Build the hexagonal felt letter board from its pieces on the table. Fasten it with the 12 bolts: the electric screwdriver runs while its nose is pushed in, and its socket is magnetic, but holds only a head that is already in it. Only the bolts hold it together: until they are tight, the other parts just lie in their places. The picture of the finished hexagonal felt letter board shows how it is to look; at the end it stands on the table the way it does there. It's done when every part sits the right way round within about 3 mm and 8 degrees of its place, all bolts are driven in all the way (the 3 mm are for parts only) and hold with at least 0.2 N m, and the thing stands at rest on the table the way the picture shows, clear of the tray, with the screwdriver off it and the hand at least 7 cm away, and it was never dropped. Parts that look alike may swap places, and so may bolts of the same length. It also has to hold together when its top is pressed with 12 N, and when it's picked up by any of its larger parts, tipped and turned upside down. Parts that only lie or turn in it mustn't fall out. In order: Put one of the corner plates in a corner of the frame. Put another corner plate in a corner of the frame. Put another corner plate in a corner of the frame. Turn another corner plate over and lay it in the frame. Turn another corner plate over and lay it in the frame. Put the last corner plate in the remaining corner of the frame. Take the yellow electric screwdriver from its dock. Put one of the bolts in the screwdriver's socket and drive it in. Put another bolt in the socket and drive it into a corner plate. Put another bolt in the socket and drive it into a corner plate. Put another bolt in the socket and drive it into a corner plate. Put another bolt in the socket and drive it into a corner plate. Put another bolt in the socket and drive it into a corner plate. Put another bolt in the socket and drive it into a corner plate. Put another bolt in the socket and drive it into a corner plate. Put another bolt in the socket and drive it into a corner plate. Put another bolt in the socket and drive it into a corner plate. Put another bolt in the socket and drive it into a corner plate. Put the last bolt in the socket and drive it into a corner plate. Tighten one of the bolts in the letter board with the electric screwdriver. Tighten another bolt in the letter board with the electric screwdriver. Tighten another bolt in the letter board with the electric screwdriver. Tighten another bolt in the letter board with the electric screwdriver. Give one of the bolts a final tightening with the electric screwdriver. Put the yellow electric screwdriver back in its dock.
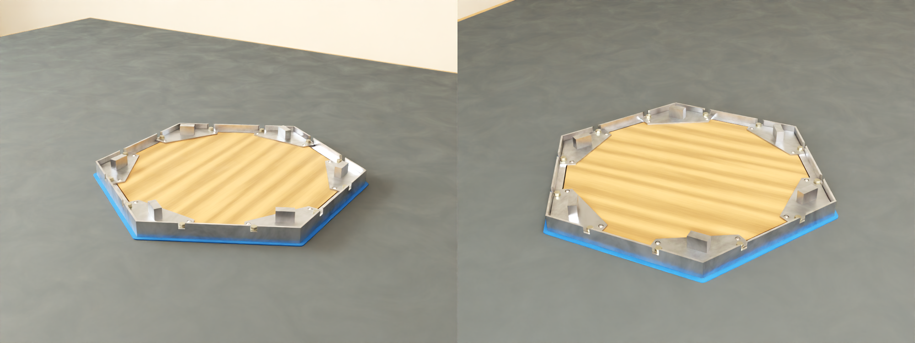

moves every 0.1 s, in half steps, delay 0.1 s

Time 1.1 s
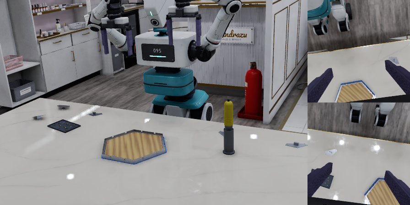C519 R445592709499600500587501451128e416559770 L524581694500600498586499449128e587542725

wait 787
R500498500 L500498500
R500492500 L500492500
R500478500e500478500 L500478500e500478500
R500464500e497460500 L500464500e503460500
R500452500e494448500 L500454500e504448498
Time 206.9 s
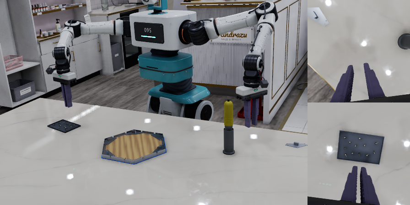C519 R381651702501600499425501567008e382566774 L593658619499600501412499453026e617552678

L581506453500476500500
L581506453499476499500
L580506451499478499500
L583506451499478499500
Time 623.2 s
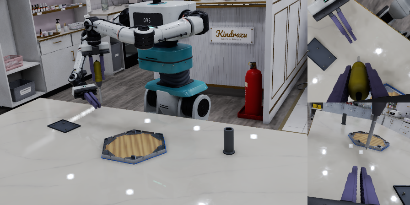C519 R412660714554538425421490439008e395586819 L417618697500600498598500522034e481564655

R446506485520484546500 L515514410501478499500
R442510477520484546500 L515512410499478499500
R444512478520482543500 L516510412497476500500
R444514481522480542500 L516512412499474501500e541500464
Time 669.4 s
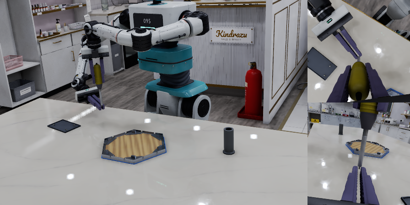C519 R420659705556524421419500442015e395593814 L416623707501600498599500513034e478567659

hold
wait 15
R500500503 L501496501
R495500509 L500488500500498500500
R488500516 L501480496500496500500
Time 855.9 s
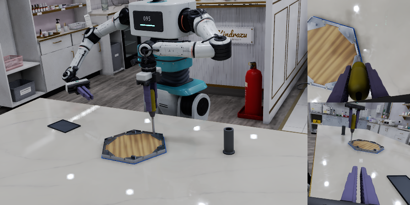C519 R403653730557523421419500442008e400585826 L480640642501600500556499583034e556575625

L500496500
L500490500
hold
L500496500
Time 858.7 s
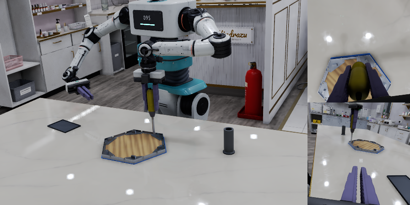C519 R403654730557523421419500442008e400585826 L482640648500600499584499446034e556571624

L500498500500608500500
L500498500500608500500
L500498500500608500500e500488497
L500498500500608500500
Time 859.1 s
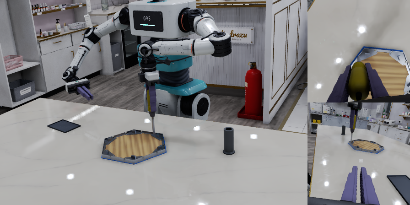C519 R403654730557523421419500442008e400585826 L486640648499600499517499401034e556571624

L500498500500608500500
L500498500500610500500
L500498500500608500500
L500498500500608500500e501488499
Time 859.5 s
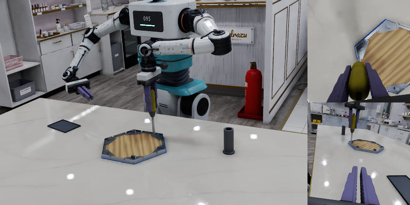C519 R403654730557523421419500442008e400585826 L488640645499600500439499421034e556569623

L500498497500608500500
L500498497500608500500
L499498499500608500500
L500498500500610500500
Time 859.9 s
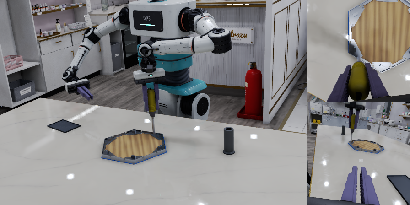C519 R403654730557523421419500442008e400585826 L488640642499600501400500490034e556567623

L500498500499610501500e499490499
L500498500499608501500
L499498499500608500500
L499498499499608499500
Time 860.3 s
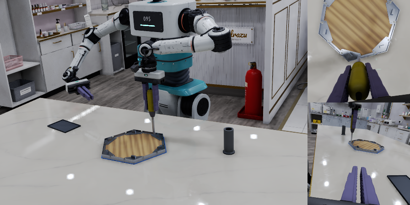C519 R403654730557523421419500442008e400585826 L485640640500600501425499567034e556566623

L500498500497606500500e497490500
L500498500499588501500
L499498499500564500500
L499498499499536499500
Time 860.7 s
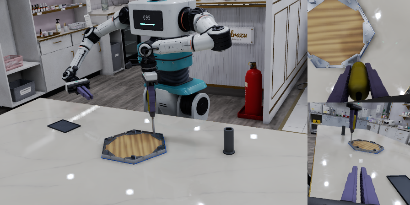C519 R402653730556523421419500442008e400584826 L482640640501600501492500600034e556565623

hold
L501498499499502501500
hold
hold
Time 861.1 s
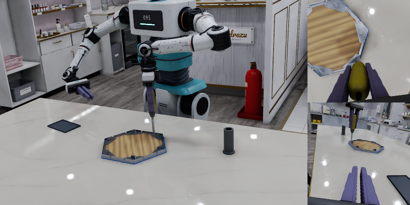C519 R403654730557523421419500442008e400585826 L481640640501600501508499600034e556565623

hold
L499500499
L500510500
L500518500
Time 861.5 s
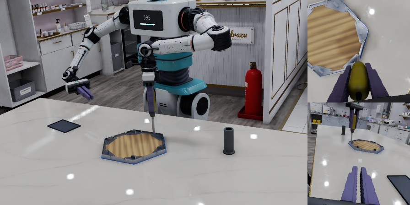C519 R403654730557523421419500442008e400584826 L481641640501600501508499600034e556565623

L500506500
L500492500
hold
L500498500
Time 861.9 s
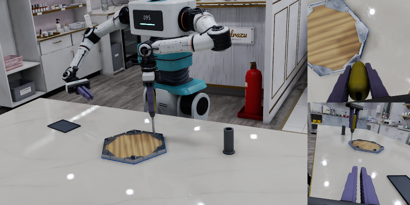C519 R403654730557523421419500442008e400585826 L481640641501600500508500600034e555565623

hold
hold
hold
L500498500500490500500
L500500500500468500500
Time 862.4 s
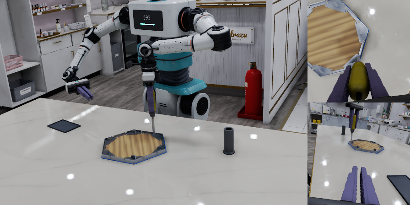C519 R403654730557523421419500442008e400584826 L481640641501600500507500600034e556565623

L500500500500442500500
L500500500500416500500
L501500499500398500500e500500500
L501500499500392500500
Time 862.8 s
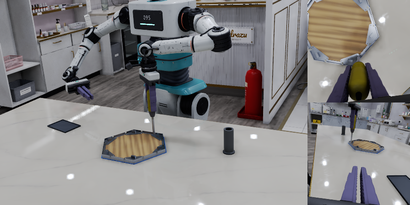C519 R403654730557523421419500442008e400584826 L483640640501600501457500590034e556566623

L501500499500392500500
L500500500499394499500
L500500500499392499500
L501500499500392500500e500502500
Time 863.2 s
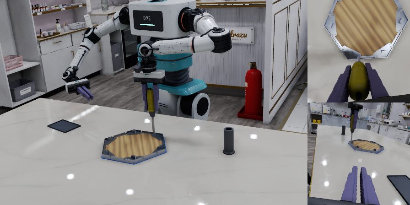C519 R403654730557523421419500442008e400585826 L486640640500600501405500531034e556567623

L503500500500392500500
L501500501500392500500
L501500501499392499500
L500500500500392500500
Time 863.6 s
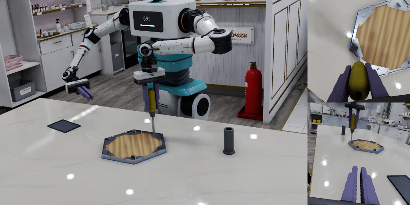C519 R403654730557523421419500442008e400585826 L488640643499600501413499451034e556568623

L500500500500392500500e499502501
L500500500500392500500
L499500501500392500500
L499500501500392500500
